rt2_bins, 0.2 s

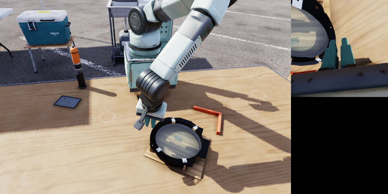R 360 -72 98, -25 6 -97, -44 -90 6, 12. Camera 814 -186 591, -77 16 -62, 18 98 2

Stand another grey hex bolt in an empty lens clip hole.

0 120 94 127 134 136 120 223
